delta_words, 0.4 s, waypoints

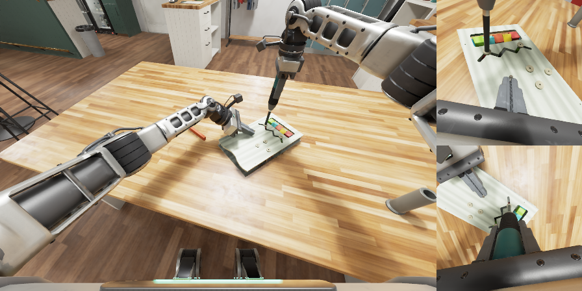R 206 280 484, -1 100 1, 17 -1 99, 34. L 131 424 429, 83 56 0, 0 0 -100, 2. Base. Head 0 50. Camera 477, 0 76 64, 100 0 0

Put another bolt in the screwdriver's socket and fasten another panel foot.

R left 1 up 7 tipaway 0 close 34 L left 1 down 4 tipleft 1 close 2 B500500500 E500500
